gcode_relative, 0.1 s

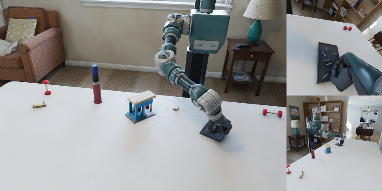R 584 51 8, 1 -12 -99, -51 85 -10, 0, tips 18 40 106, 19 53 108, 6 44 71, -10 41 63, -22 40 57. Base. Camera 1398 -149 662, -85 -12 -51, -15 99 1

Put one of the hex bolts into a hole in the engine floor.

G91 G1 X-0.2 Y-0.8 Z2.5
